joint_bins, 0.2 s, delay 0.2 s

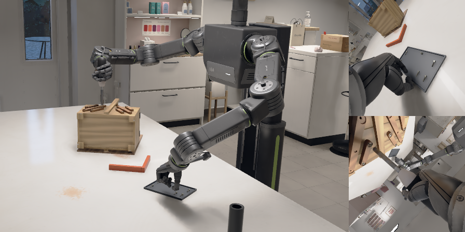R joints 52 58 -50 89 -41 54 15, 582 -189 298, 78 60 -17, -62 76 -18, 0, tips 14 39 102, 17 47 104, 5 28 97, -11 39 103, -23 39 91. L joints 58 53 -83 62 -57 60 86, 510 323 25, 0 0 -100, -11 99 0, 3, tips 14 -28 90, 15 -51 92, 5 -37 62, -9 -34 55, -18 -33 50. Torso joints 740. Base. Camera 1152 1484 622, -47 -84 -26, -88 48 4

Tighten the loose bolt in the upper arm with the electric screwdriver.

126 128 128 127 129 128 126 0 128 128 128 128 128 128 128 128 129 128 128 128 128 128 128 128 128 128 128 128 128 128 11 128 128 128 128 128 128 128 128 128 128 128 128 128 128 128 128 128 128 128
